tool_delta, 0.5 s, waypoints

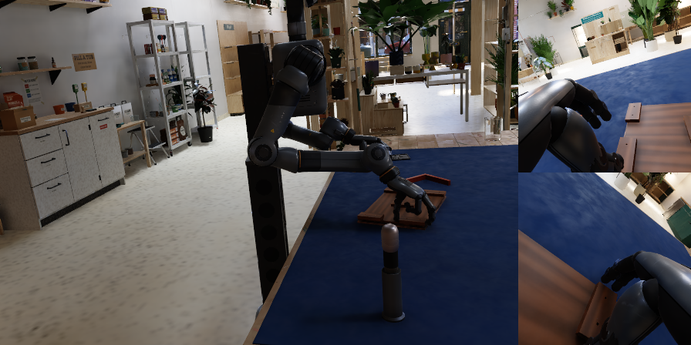R 415 545 1345, 0 100 -2, 83 -2 -55, 85, tips 16 -4 123, 28 97 124, 6 98 125, -13 40 67. L 396 448 1670, 28 88 -39, -95 31 0, 46, tips 17 -15 124, 26 -78 125, 6 -78 125, -13 -40 67. Base. Camera 576, -3 25 97, 99 11 0

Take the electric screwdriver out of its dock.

R495501479501501500501t500500500i500500500m500500500r500500500 L500500500500500501500t500500500i500500500r500500500
